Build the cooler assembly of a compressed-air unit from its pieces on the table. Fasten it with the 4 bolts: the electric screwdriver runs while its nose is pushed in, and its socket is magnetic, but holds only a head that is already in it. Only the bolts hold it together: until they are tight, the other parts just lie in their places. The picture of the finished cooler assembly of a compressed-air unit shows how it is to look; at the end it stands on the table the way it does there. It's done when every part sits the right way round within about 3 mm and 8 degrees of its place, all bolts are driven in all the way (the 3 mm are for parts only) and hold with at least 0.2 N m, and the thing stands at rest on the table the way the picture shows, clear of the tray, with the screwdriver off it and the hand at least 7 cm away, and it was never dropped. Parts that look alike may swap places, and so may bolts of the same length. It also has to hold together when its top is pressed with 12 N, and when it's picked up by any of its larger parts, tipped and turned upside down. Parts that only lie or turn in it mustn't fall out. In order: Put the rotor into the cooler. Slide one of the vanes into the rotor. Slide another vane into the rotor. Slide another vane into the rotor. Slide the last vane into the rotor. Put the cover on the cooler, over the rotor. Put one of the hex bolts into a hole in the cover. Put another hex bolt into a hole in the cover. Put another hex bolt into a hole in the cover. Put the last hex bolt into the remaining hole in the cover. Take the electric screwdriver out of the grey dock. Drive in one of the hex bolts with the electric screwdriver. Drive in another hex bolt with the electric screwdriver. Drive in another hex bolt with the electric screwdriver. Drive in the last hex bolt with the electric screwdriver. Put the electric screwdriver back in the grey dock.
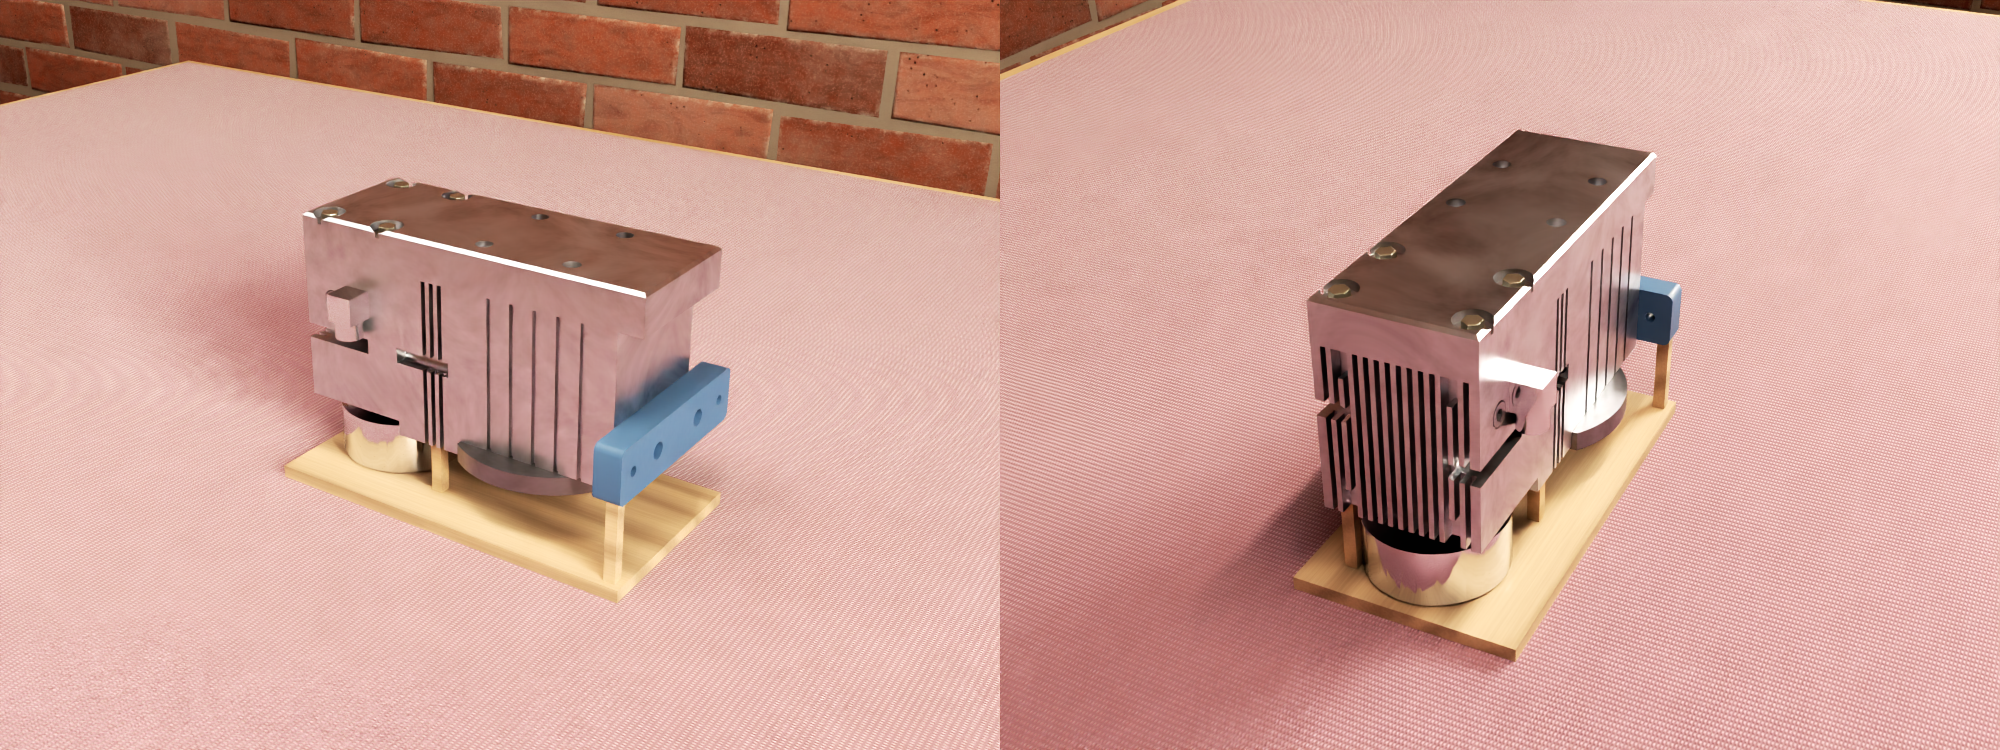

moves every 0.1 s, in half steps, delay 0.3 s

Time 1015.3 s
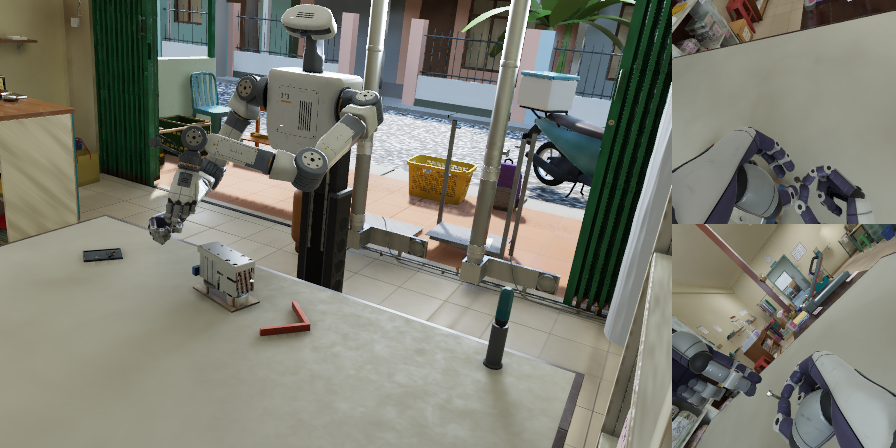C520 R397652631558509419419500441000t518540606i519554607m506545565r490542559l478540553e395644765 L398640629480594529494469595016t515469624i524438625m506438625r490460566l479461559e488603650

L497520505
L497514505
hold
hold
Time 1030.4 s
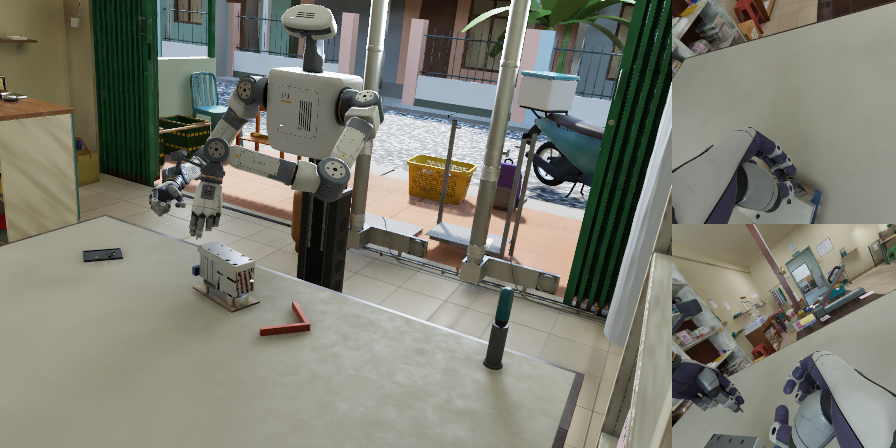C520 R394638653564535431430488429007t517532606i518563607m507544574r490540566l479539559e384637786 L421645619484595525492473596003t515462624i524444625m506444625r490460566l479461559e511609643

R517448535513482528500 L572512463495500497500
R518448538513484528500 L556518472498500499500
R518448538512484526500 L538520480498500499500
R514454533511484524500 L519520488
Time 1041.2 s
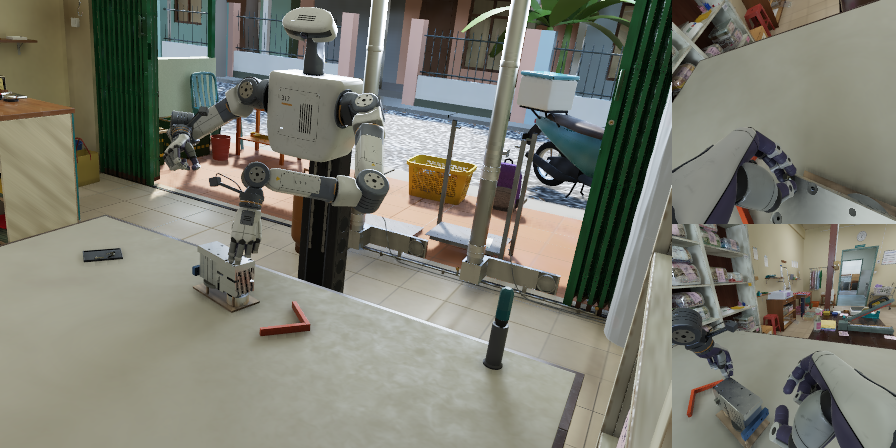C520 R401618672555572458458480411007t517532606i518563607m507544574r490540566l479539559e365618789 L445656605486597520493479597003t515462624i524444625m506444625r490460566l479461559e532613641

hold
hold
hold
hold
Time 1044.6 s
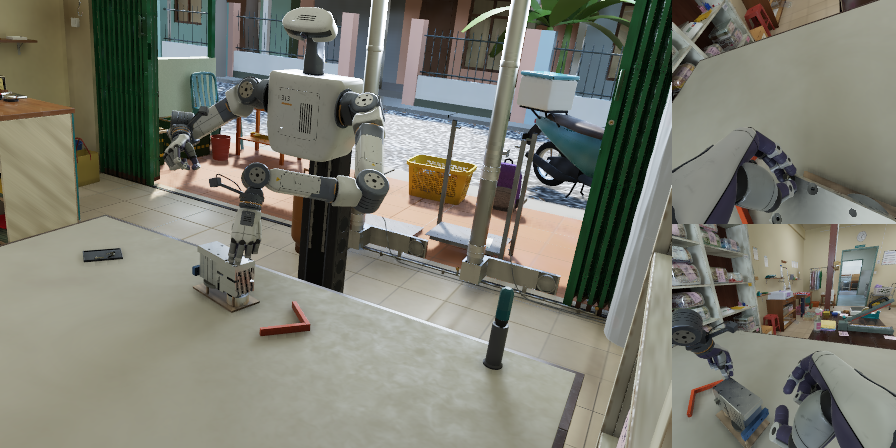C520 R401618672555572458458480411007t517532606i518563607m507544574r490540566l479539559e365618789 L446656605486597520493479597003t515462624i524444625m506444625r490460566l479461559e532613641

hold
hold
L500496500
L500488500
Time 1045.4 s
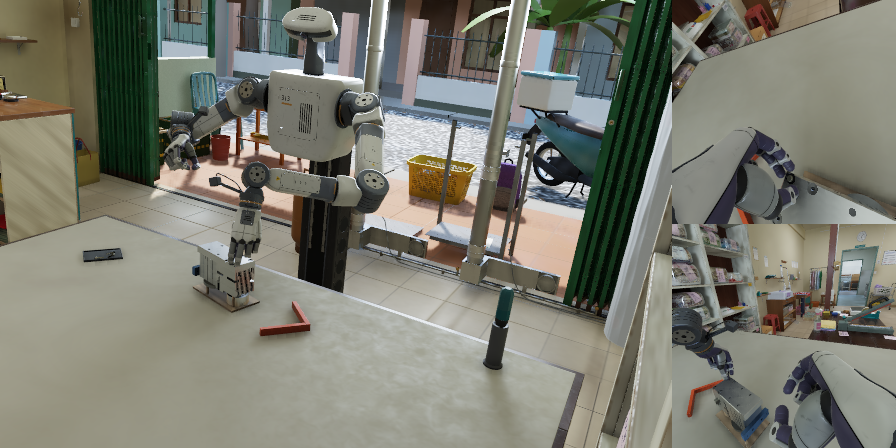C520 R401618672555572458458480411007t517532606i518563607m507544574r490540566l479539559e365618789 L445654605486597520493479597015t515468624i524438625m506438625r490460566l479461559e531612641

hold
hold
hold
hold
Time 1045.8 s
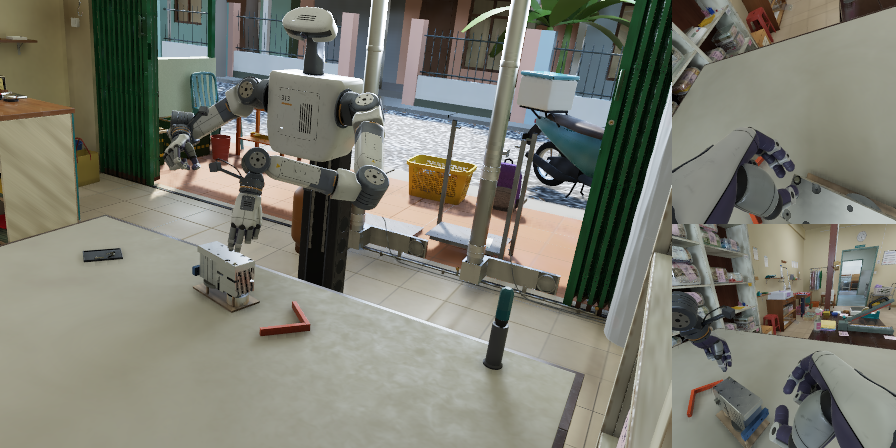C520 R401618672555572458458480411007t517532606i518563607m507544574r490540566l479539559e365618789 L445645605486597520493479598016t515468624i524438625m506438625r490460566l479461559e531610639

hold
hold
hold
hold
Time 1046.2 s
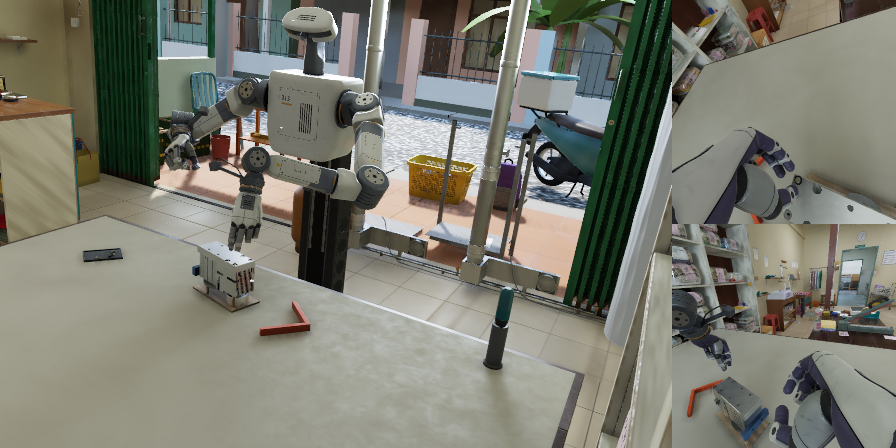C520 R401618672555572458458480411007t517532606i518563607m507544574r490540566l479539559e365618789 L445645605486597520493479597016t515468624i524438625m506438625r490460566l479461559e531610639

hold
hold
hold
hold
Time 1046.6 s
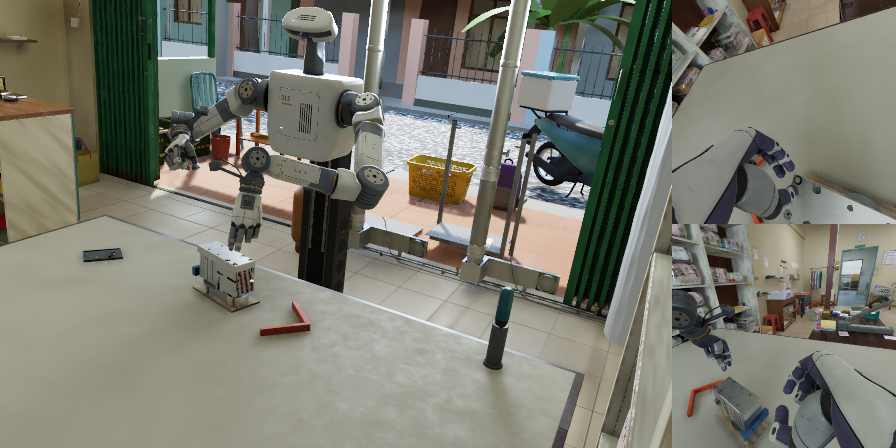C520 R401618672555572458458480411007t517532606i518563607m507544574r490540566l479539559e365618789 L445645605486597520493479597016t515468624i524438625m506438625r490460566l479461559e531610639

hold
hold
hold
hold
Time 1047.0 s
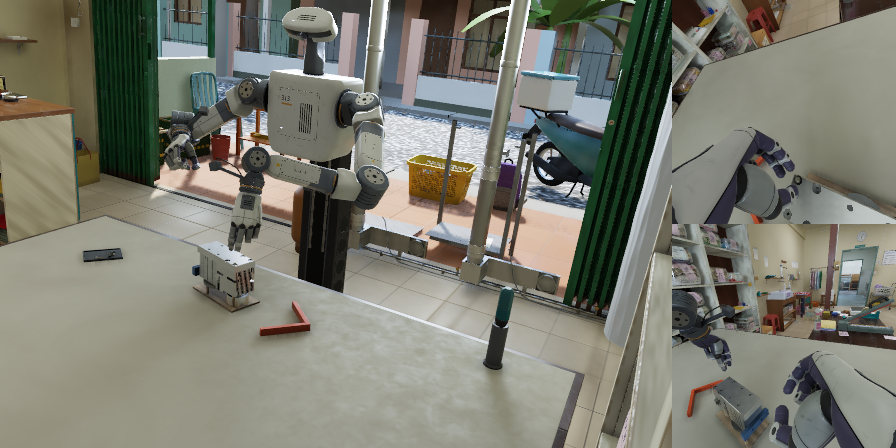C520 R401618672555572458458480411007t517532606i518563607m507544574r490540566l479539559e365618789 L445645605486597520493479597016t515468624i524438625m506438625r490460566l479461559e531610639

hold
hold
hold
hold
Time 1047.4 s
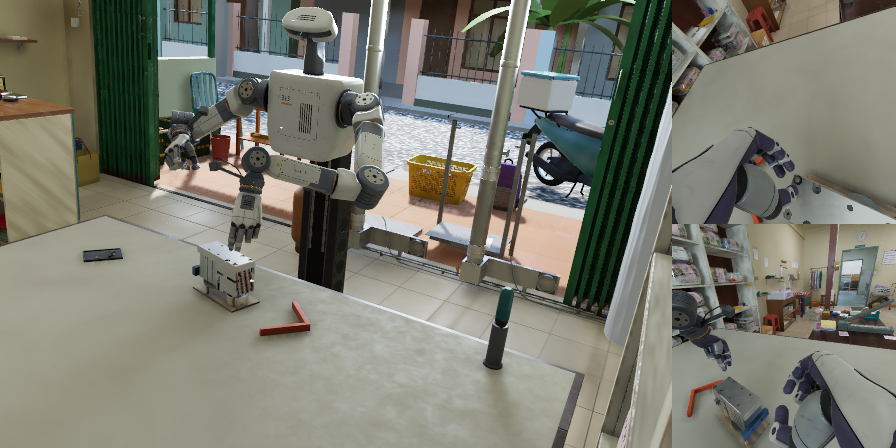C520 R401618672555572458458480411007t517532606i518563607m507544574r490540566l479539559e365618789 L445645605486597520493479597016t515468624i524438625m506438625r490460566l479461559e531610639

hold
hold
hold
hold
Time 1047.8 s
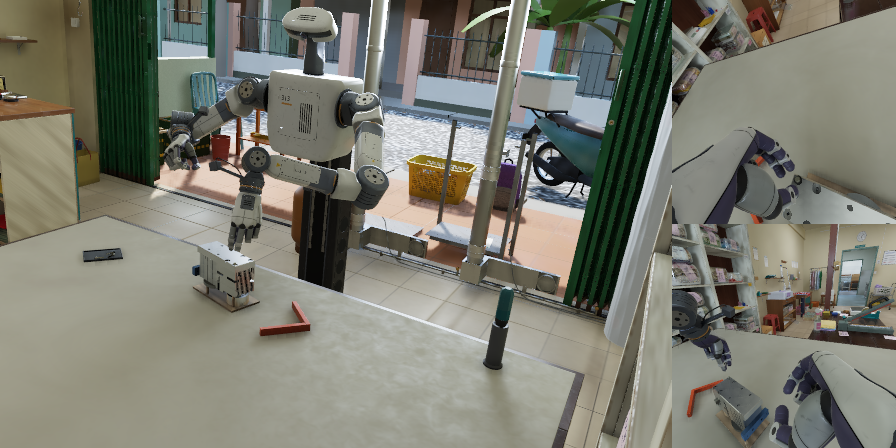C520 R401618672555572458458480411007t517532606i518563607m507544574r490540566l479539559e365618789 L445645605486597520493479597016t515468624i524438625m506438625r490460566l479461559e531610639

hold
hold
hold
hold
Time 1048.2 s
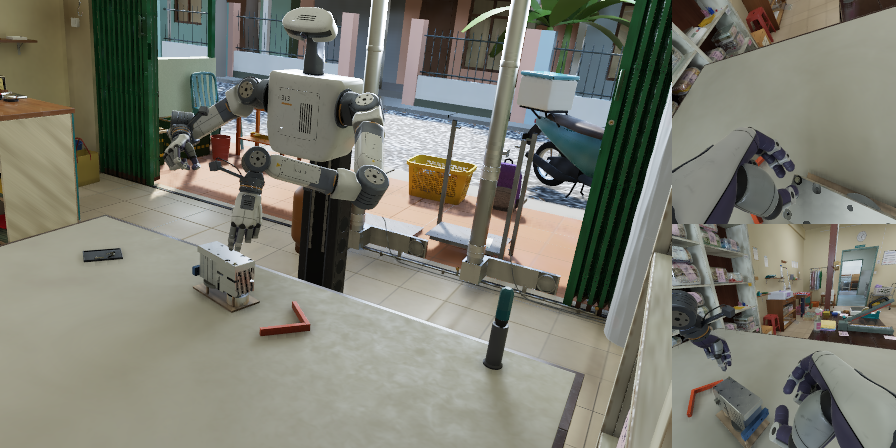C520 R401618672555572458458480411007t517532606i518563607m507544574r490540566l479539559e365618789 L445645605486597520493479597016t515468624i524438625m506438625r490460566l479461559e531610639

hold
hold
hold
hold
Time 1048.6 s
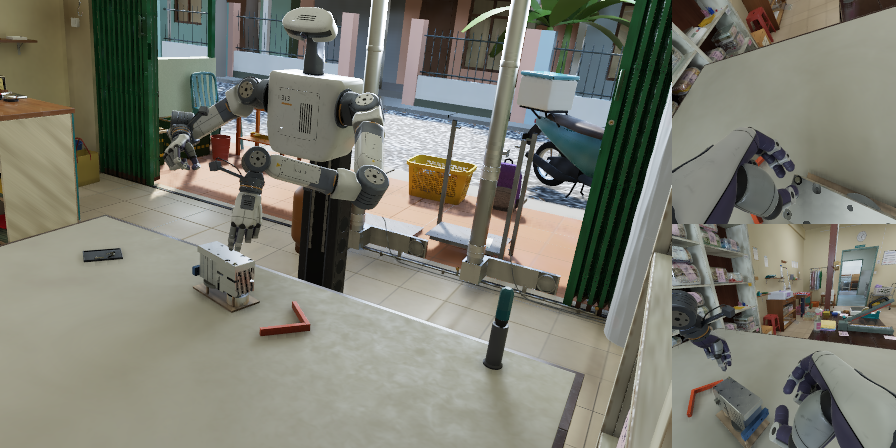C520 R401618672555572458458480411007t517532606i518563607m507544574r490540566l479539559e365618789 L445645605486597520493479597016t515468624i524438625m506438625r490460566l479461559e531610639

hold
hold
hold
hold
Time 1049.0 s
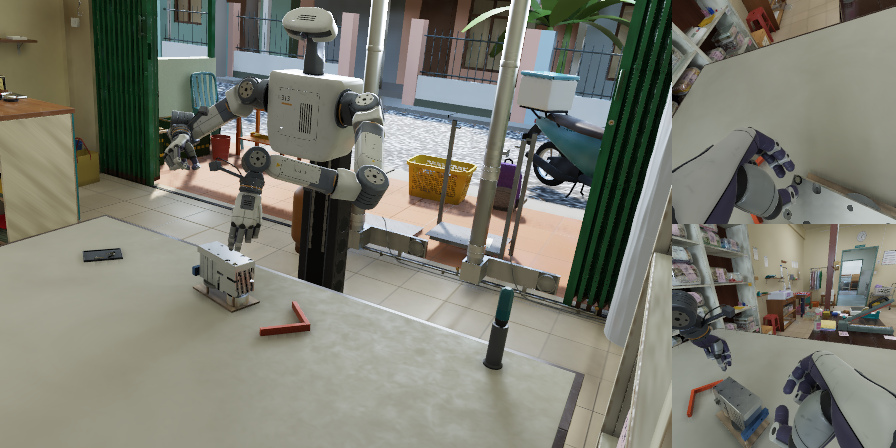C520 R401618672555572458458480411007t517532606i518563607m507544574r490540566l479539559e365618789 L445645605486597520493479597016t515468624i524438625m506438625r490460566l479461559e531610639

hold
hold
hold
hold
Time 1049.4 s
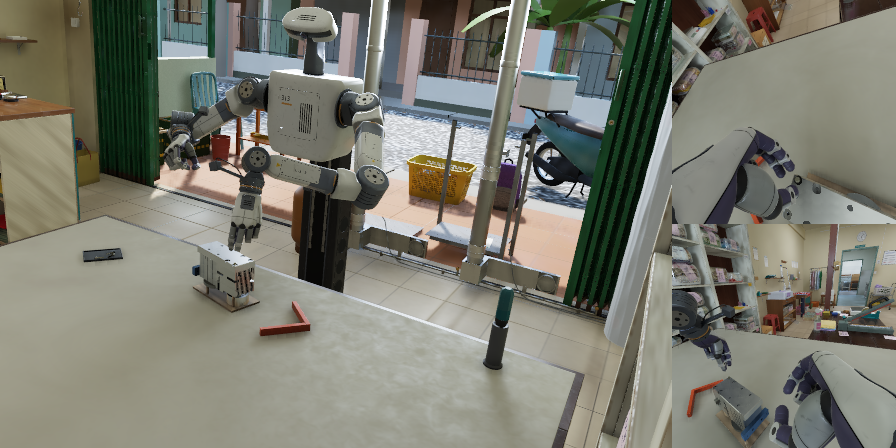C520 R401618672555572458458480411007t517532606i518563607m507544574r490540566l479539559e365618789 L445645605486597520493479597016t515468624i524438625m506438625r490460566l479461559e531610639

hold
hold
hold
hold
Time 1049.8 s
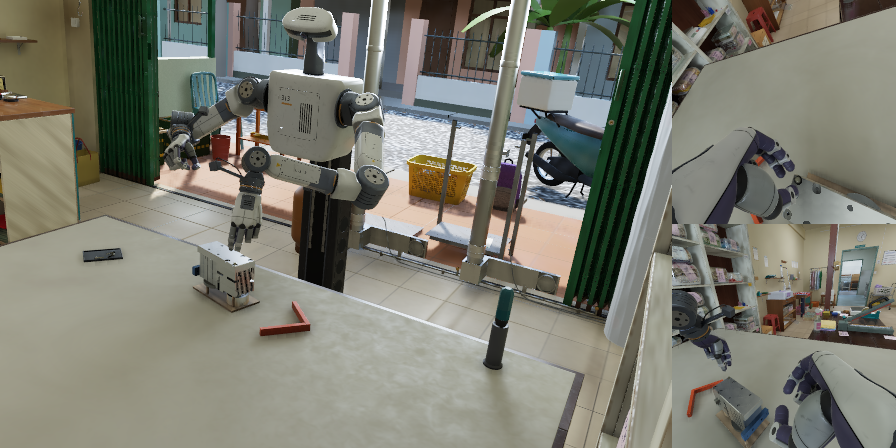C520 R401618672555572458458480411007t517532606i518563607m507544574r490540566l479539559e365618789 L445645605486597520493479597016t515468624i524438625m506438625r490460566l479461559e531610639

hold
hold
hold
hold
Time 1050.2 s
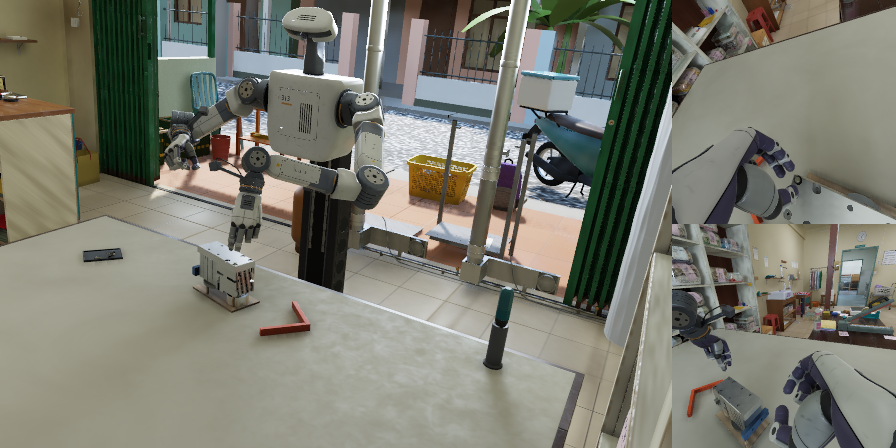C520 R401618672555572458458480411007t517532606i518563607m507544574r490540566l479539559e365618789 L445645605486597520493479597016t515468624i524438625m506438625r490460566l479461559e531610639

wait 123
B500496503
B501486513
B501471527
B500456540
B499446549
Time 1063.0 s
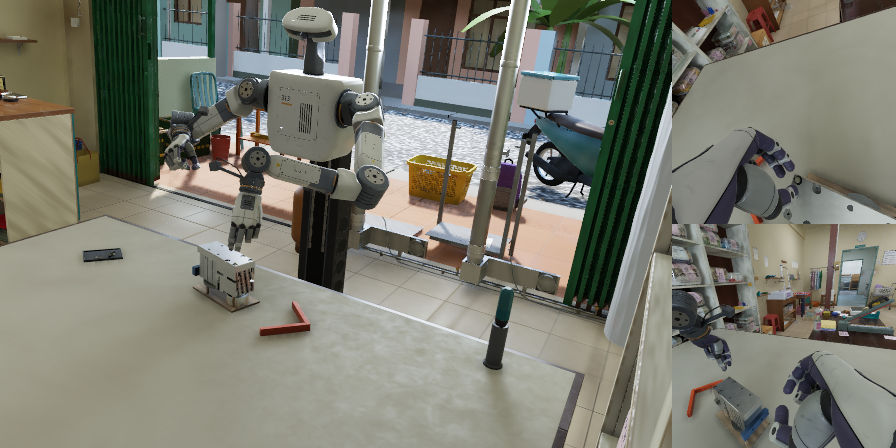C520 R401618671555572458459480411007t517532606i518563607m507544574r490540566l479539559e363618789 L446645605485597520493479597016t515468624i524438625m506438625r490460566l479461559e530610641

B497441553
B494443552
B493448548
B493458540
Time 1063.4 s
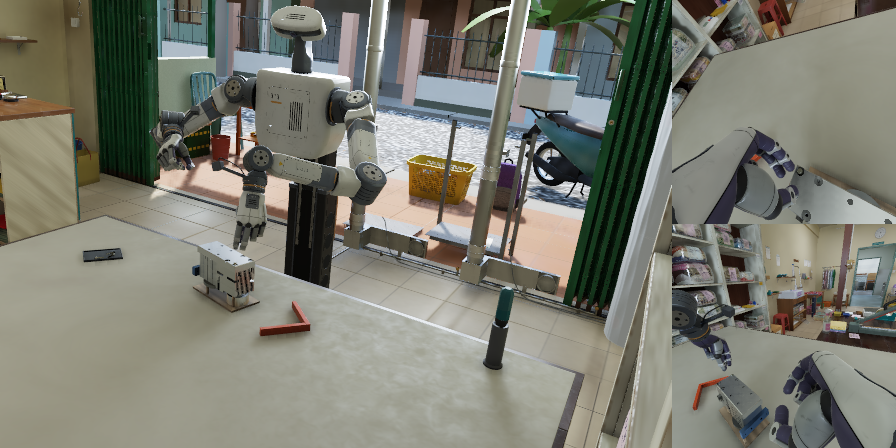C520 R395618671560572465470480407007t517532606i518563607m507544574r490540566l479539559e342618782 L448645610483597518481479596016t515468624i524438625m506438625r490460566l479461559e528610658

B494471527
B497487513
hold
hold
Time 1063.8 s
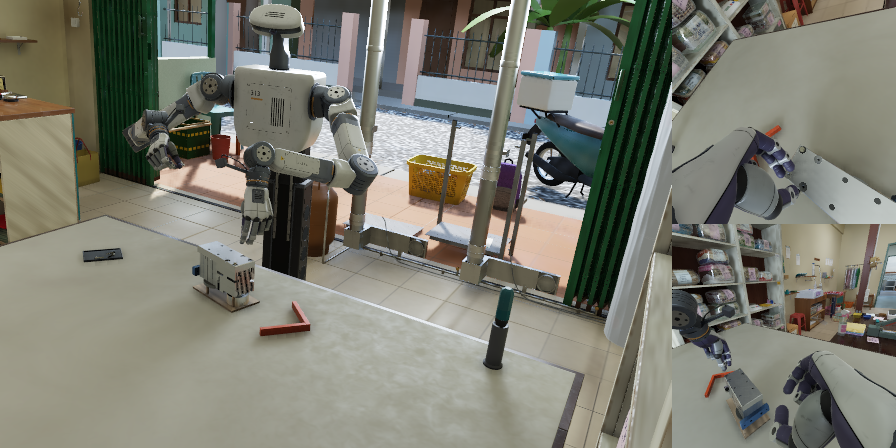C520 R391618672564572473482480404007t517532606i518563607m507544574r490540566l479539559e327618777 L450645618481597516469479593016t515468624i524438625m506438625r490460566l479461559e525610672

hold
hold
hold
hold
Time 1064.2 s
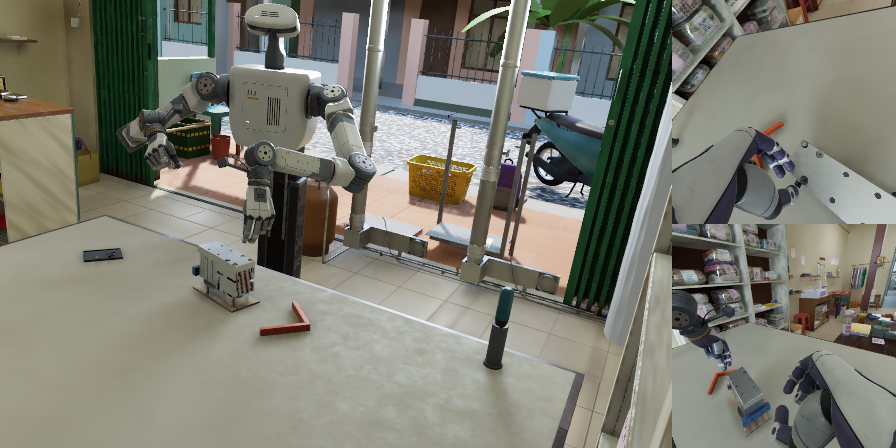C520 R391618671564572474484480403007t517532606i518563607m507544574r490540566l479539559e324618775 L451645619481597516467479592016t515468624i524438625m506438625r490460566l479461559e524610675

hold
hold
hold
hold
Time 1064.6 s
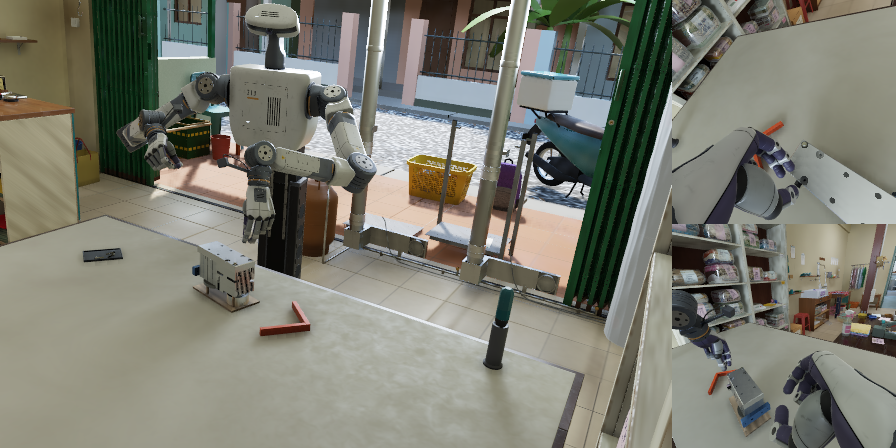C520 R390618672564572474484480403007t517532606i518563607m507544574r490540566l479539559e324618776 L451645620481597516467479592016t515468624i524438625m506438625r490460566l479461559e524610675

hold
hold
hold
hold
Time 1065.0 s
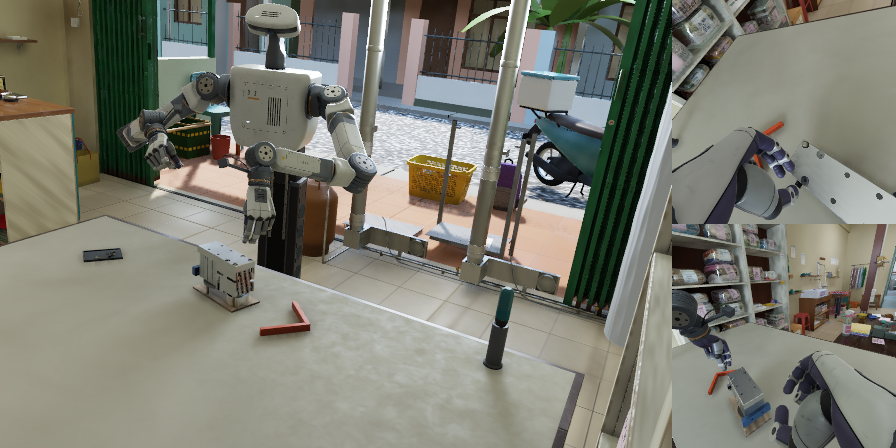C520 R390618672564572474484480403007t517532606i518563607m507544574r490540566l479539559e324618776 L451645620481597516467479592016t515468624i524438625m506438625r490460566l479461559e524610675

hold
hold
hold
hold
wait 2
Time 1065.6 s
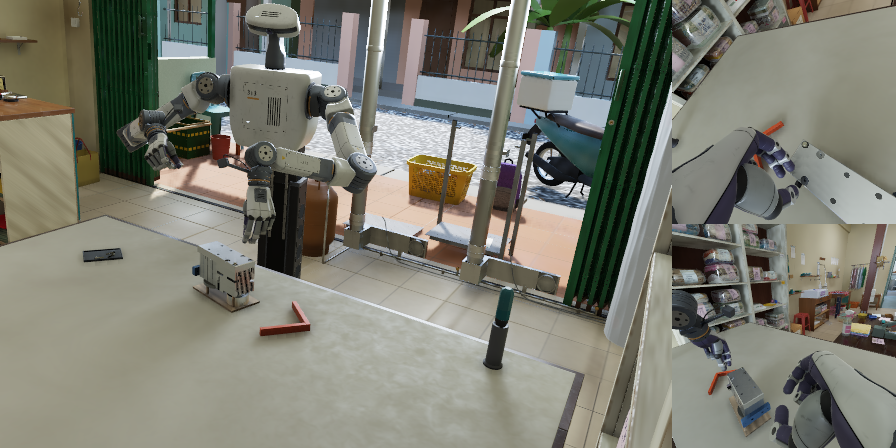C520 R390618672564572474484480403007t517532606i518563607m507544574r490540566l479539559e324618776 L451645620481597516467479592016t515468624i524438625m506438625r490460566l479461559e524610675

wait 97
R496502501 L498500501500502500500
R487508500501496504500 L496498501498506501500
R475516499502492508500 L490496503498510501500
R456524501504486513500 L485494507496518501500
R440532502505482517500 L478494509494526502500
R425540502506478521500 L474492510493532504500
R419544502507474523500 L471490509493536504500
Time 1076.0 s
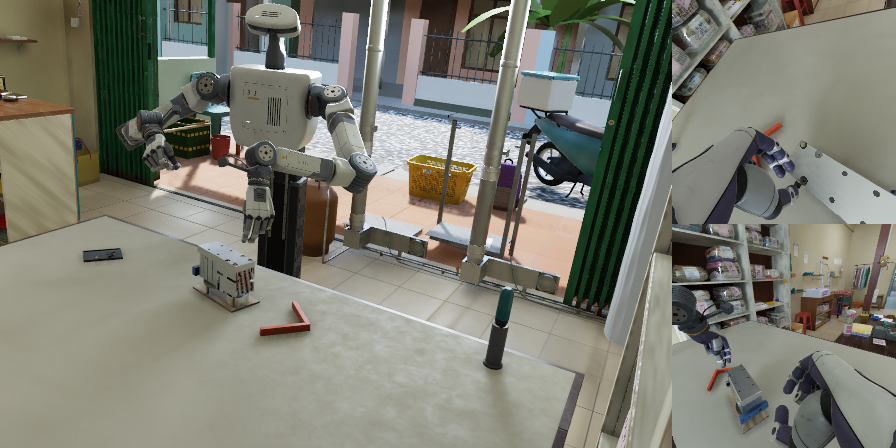C520 R387620672562575477488480403007t517532606i518563607m507544574r490540566l479539559e321613777 L450645620481597516472479594016t515468624i524438625m506438625r490460566l479461559e524609675

R417546502508474525500 L471490509491536505500
R416548501506472525500 L470490511491538505500
R418550500506472525500 L472492511493538504500
R420550499508474525500 L472490511493536504500
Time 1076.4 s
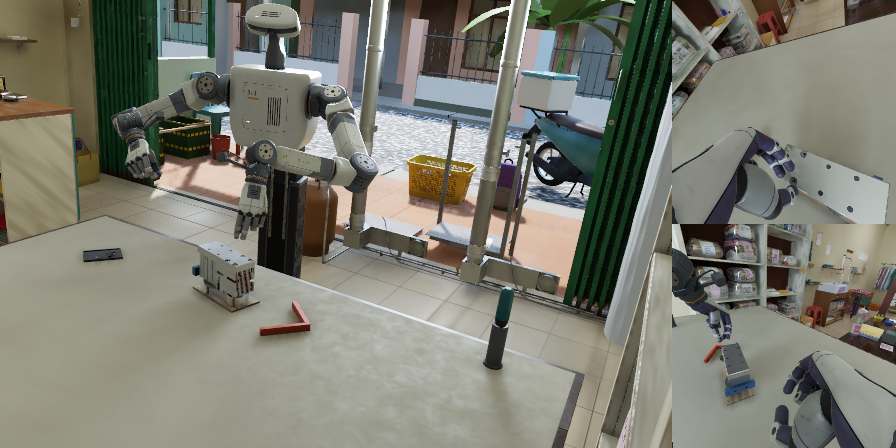C520 R371629673553584491507485401007t517532606i518563607m507544574r490540566l479539559e317605778 L444643622483597515496484599016t515468624i524438625m506438625r490460566l479461559e526609676

R421552501508476525500 L471492509491536505500
R427554501507478523500 L469492509491536505500
R435564501506480519500 L471492509492538502500e501490496
R448574499504486513500 L471490509493536504500
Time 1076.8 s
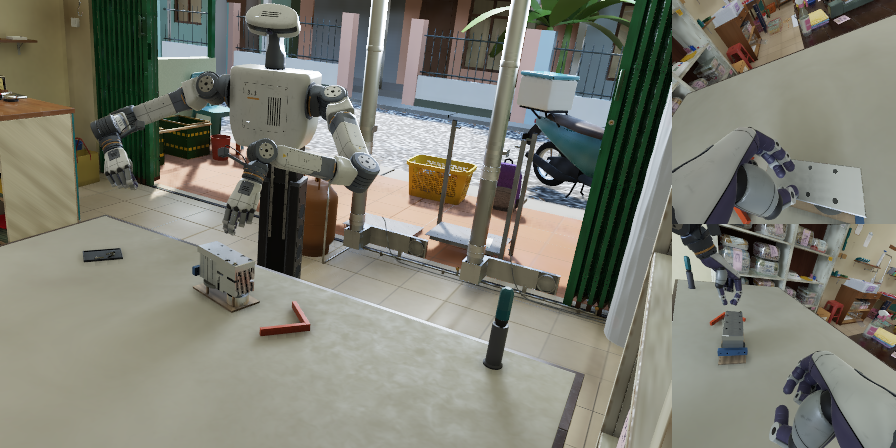C520 R354639673538592504527492404007t517532606i518563607m507544574r490540566l479539559e317605775 L438641624484598514522490597016t515468624i524438625m506438625r490460566l479461559e526609676

R458586498500492508500 L474490510491536505500
R466594500 L472490511491536505500
R473598502501500502500 L472488511493536504500
R478598505 L470488511493538504500
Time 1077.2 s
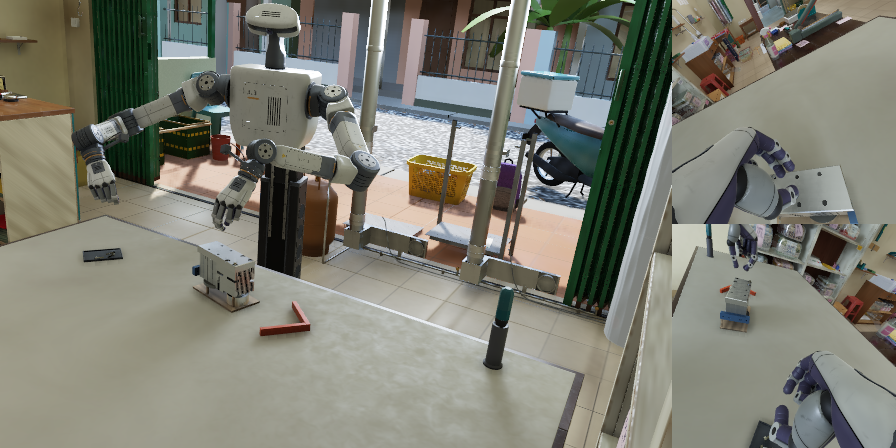C520 R342651674527596511539499408007t517532606i518563607m507544574r490540566l479539559e318608772 L433640626485598513544495590016t515468624i524438625m506438625r490460566l479461559e526608675

R484586503 L472490511493538504500
R488570502 L472490511491538505500
R490550501 L472490511491536505500
R492530500 L470490511493536504500
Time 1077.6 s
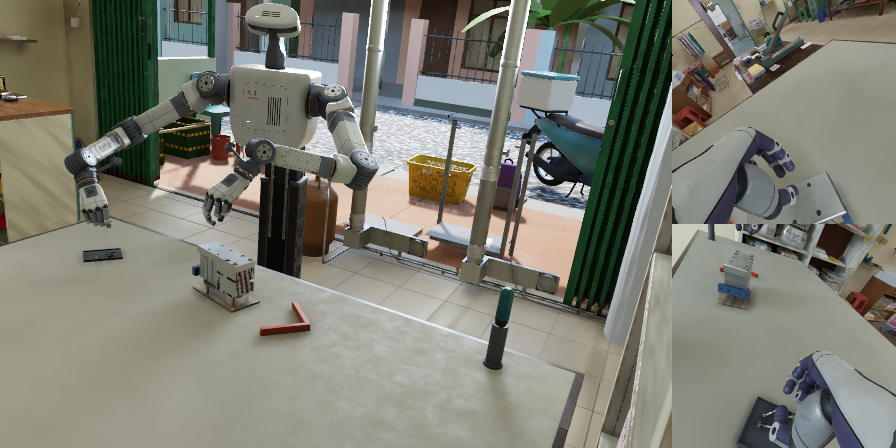C520 R335673674526596512540500408007t517532606i518563607m507544574r490540566l479539559e324617769 L426637628485598511569503573016t515468624i524438625m506438625r490460566l479461559e525607674

R496514501 L469490509493536504500
L469490507492536502500
L471490509490536503500
L472490511491538505500
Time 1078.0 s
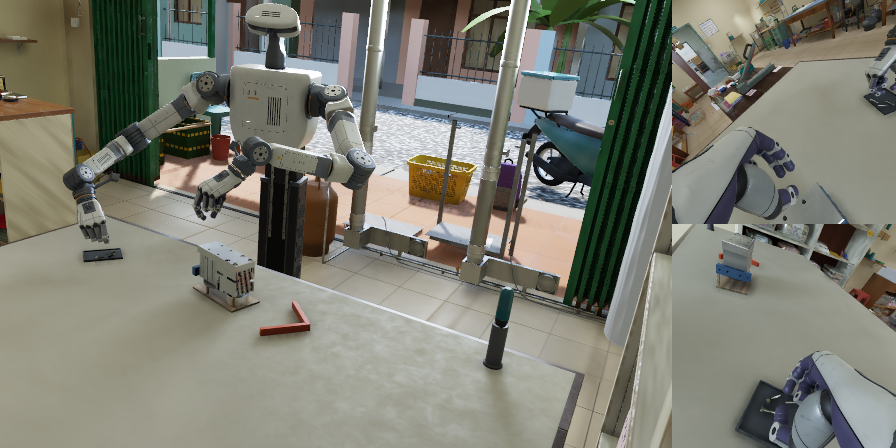C520 R334682675526596511540500408007t517532606i518563607m507544574r490540566l479539559e326619768 L421635630485598509583508554016t515468624i524438625m506438625r490460566l479461559e522606673

L472490511493538504500
L472490511493538504500
L470490511493536504500
L470490511493536504500
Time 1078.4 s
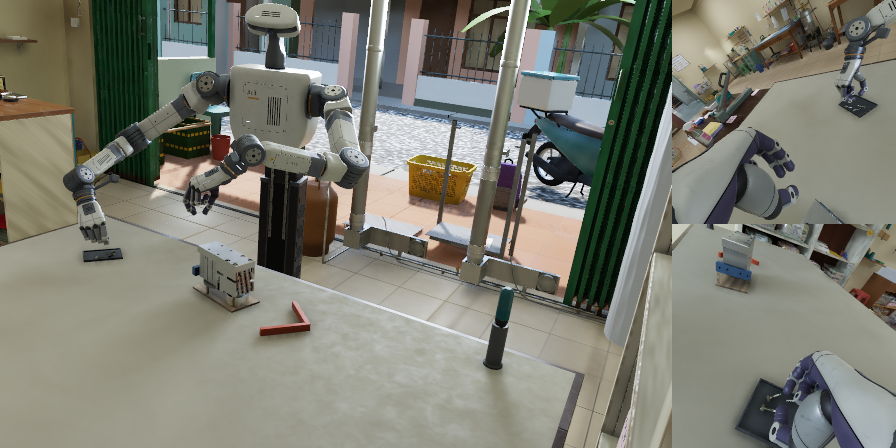C520 R334683675526596511540500408007t517532606i518563607m507544574r490540566l479539559e326619768 L415633632484599507594513530016t515468624i524438625m506438625r490460566l479461559e517605672

L469492509490536503500
L471492509490536503500
L475492508492532502500
L481492506494524502500e473486494
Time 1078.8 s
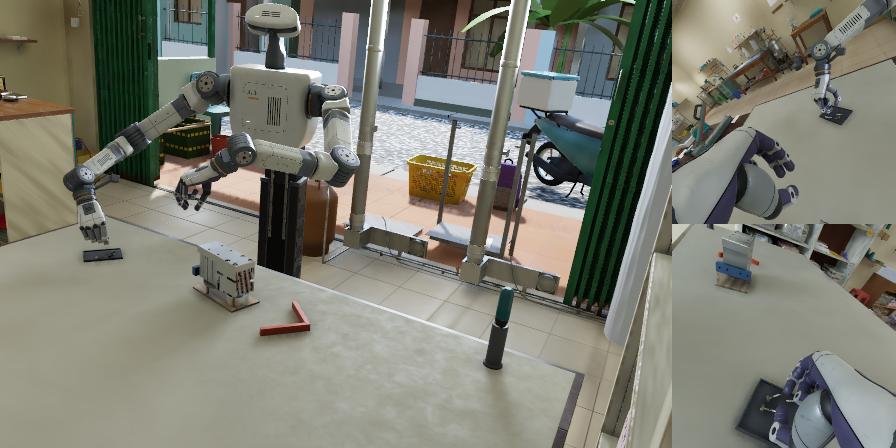C520 R334683675525596511540500408007t517532606i518563607m507544574r490540566l479539559e326619768 L409631634483598506599516503016t515468624i524438625m506438625r490460566l479461559e509604670

L487494506496518501500
L493498504499512502500
hold
hold
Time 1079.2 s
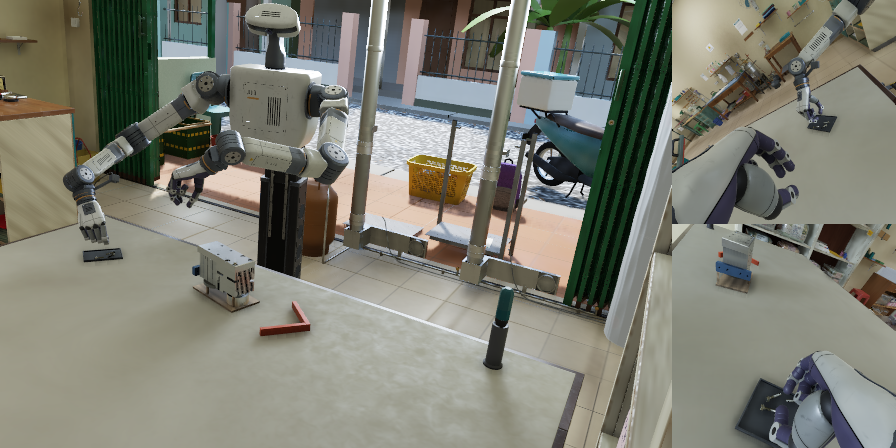C520 R334683675526596511540500408007t517532606i518563607m507544574r490540566l479539559e326619768 L404630636483598505596518480016t515468624i524438625m506438625r490460566l479461559e501602669

hold
hold
hold
hold
hold
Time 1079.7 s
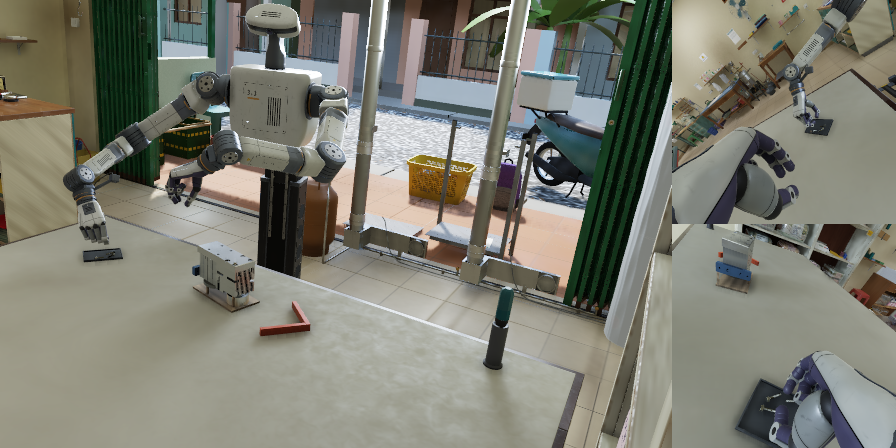C520 R334683675526596511540500408007t517532606i518563607m507544574r490540566l479539559e326620768 L403629636482598505595519475016t515468624i524438625m506438625r490460566l479461559e500601669

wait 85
R499502498t500501500
R498506499t500503499i500497499m500500499r500500499
R500514500t501505498i501495498m500500497r500500497l500500497
R500524500t501506498i501495498l501500497
R499532498i501496498m500500497r500500497
R498532499t499497502i499502502m499500500r500500499
R498528499m500500502r500500502l500500502
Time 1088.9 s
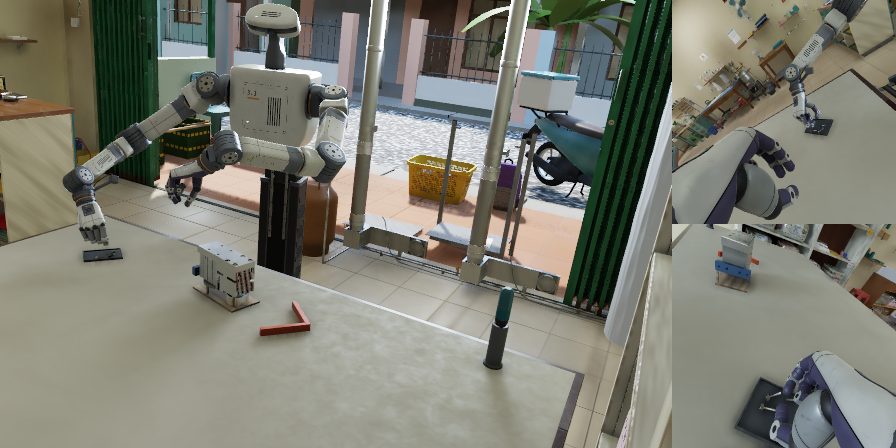C520 R334685674526596511540500408001t518535605i518559606m507544572r490540564l479539558e327621767 L403629636482598505595519475016t515468624i524438625m506438625r490460566l479461559e500601669

R498522501i499503502
R500518500m500500502r500500502
R500512500r500500502l500500502
R500508500m500500501r500500501
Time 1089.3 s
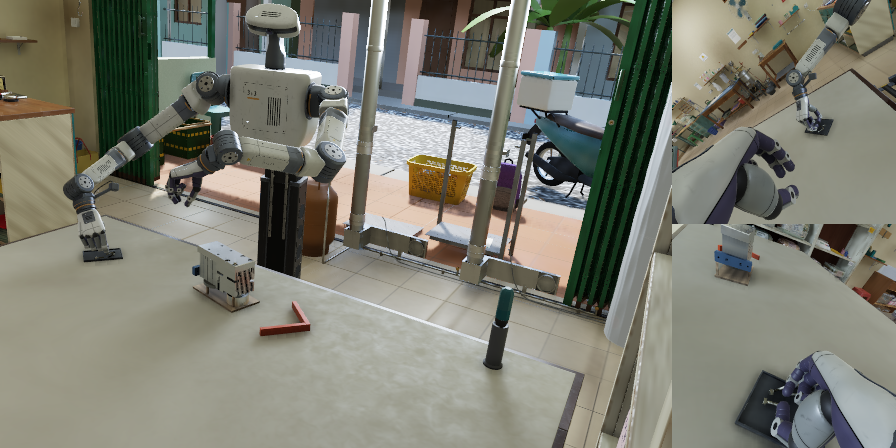C520 R333691674526596511540500408003t517534606i518560608m506544572r490540564l479539557e329623765 L403629636482598505595519475016t515468624i524438625m506438625r490460566l479461559e500601669

Rl500500501
hold
hold
hold
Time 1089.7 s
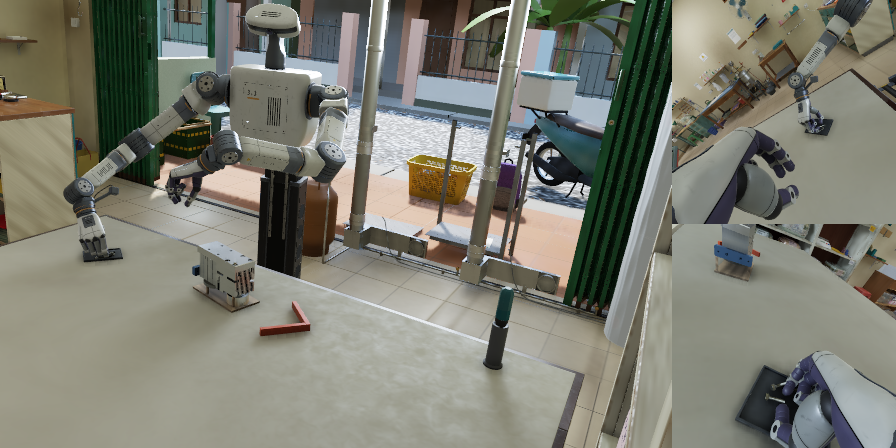C520 R333693674526596511540500408004t517533607i518561608m506544574r490540566l479539560e330624764 L403629636482598505595519475016t515469624i524438625m506438625r490460566l479461559e500601669

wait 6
R498502501
R498504501
R500504500
R502504499
hold
R500504500
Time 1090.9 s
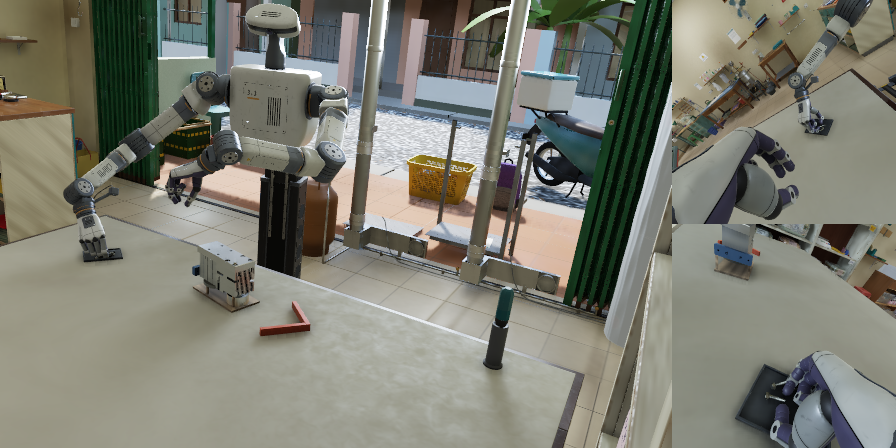C520 R333694674526596511540500408004t517533606i518561608m507544574r490540566l479539560e330624764 L403629636482598505595519475016t515468624i524438625m506438625r490460566l479461559e500601669

Rt501500500
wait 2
R500504500t500501500i500499500
Rt500503499i501497499m500500499r500500499l500500499
Rt500506498i501495498m500500497r500500497l501500497
Rt500506498i501495498
R500504500i500496498m500500497r500500497l501501497
R500498500t500502499m500500497r500500497l501500497
